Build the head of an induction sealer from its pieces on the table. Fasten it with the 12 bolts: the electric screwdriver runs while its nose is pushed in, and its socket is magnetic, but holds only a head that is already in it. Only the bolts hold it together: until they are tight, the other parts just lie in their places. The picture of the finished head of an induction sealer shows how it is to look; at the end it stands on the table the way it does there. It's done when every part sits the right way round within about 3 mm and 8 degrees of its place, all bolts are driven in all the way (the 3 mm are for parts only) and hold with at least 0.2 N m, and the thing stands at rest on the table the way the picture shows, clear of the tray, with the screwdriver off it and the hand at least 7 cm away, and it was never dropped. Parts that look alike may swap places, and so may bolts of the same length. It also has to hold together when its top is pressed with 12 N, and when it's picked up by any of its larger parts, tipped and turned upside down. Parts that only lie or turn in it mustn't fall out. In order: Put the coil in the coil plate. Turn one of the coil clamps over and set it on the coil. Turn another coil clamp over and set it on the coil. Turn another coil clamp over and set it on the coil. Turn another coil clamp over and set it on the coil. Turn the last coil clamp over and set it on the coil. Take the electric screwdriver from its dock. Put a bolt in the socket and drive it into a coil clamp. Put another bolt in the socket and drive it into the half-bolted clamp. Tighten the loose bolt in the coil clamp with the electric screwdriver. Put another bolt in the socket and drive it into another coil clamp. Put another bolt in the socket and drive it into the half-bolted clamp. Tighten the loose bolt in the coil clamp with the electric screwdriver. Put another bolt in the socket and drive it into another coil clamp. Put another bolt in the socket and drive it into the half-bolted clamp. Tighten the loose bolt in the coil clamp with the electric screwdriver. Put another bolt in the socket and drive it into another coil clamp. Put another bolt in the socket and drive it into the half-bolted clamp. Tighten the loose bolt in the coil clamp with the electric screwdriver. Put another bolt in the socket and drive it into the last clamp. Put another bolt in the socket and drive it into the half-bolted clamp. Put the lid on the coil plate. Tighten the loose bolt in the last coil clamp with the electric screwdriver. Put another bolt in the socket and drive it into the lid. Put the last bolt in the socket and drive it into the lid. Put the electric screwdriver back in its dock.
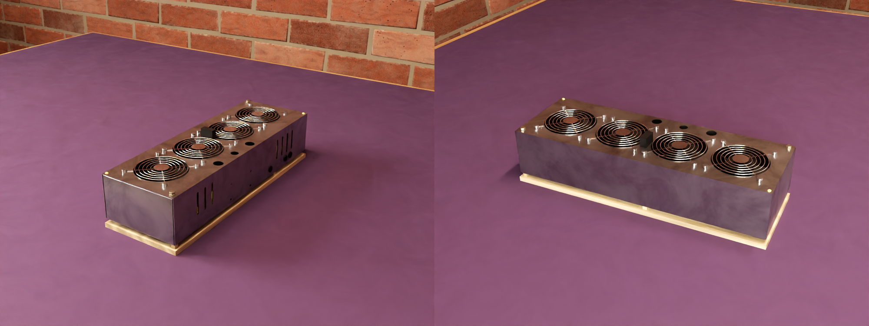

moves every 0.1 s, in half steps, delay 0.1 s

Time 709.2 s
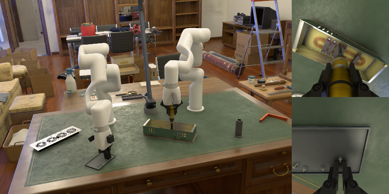C521 R437712578509599495552500586007e425584659 L529675629500600499401499488032e576577719

hold
L501512502
hold
hold
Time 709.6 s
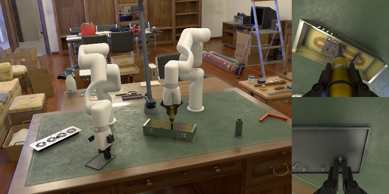C521 R437712578509599495552500586007e425584659 L529676629500600499401499488032e576577719

hold
hold
hold
hold
